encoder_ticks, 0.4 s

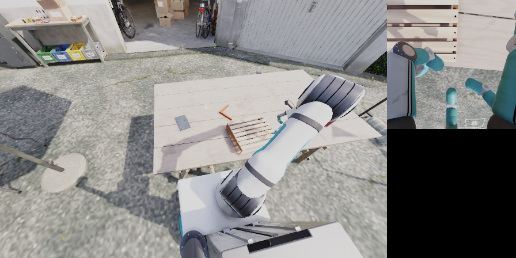R joints 57 41 83 0 56 83, 399 -517 953, 0 0 -100, -76 -65 0, 45, tips 0 -31 133, 113 -36 129, 18 25 132, -18 25 132, -113 -37 129. Torso joints 696. Base. Head -11 55. Camera 13 170 1632, 57 -11 -82, -18 -98 0
2694,2519,2992,2049,2681,2988,45,0,-31,133,113,-36,129,18,25,132,-18,25,132,-113,-37,129,696,0,0,2048,1927,2670

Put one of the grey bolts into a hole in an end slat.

2694,2521,2994,2049,2677,2988,46,0,-31,133,112,-36,130,19,25,132,-18,25,132,-112,-37,129,648,0,0,2048,1927,2670
